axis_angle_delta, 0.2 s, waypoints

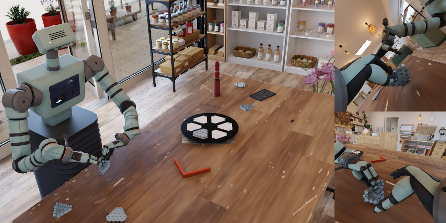R 480 -177 96, 0 67 -74, 99 10 9, 81, tips 13 -11 103, 18 89 104, 3 90 106. L 485 -124 64, -2 -64 -77, 2 76 -64, 0, tips 13 -32 104, 14 -45 106, 5 -37 57. Base. Camera 1533 -944 1007, -55 69 -48, 80 59 -7

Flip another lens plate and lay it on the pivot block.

right position: 0.3 -1.7 1.2; rotation: -1.00 -0.01 0.00 7.0; gripper: 8.0; index: 0.0 0.0 0.1; middle: 0.0 0.1 0.0
left position: 0.4 3.2 0.6; rotation: 0.95 -0.17 -0.24 8.3; thumb: 0.1 -0.5 -0.1; index: 0.1 0.4 -0.1; middle: 0.0 0.0 0.0
base: 0.0 0.0 0.0
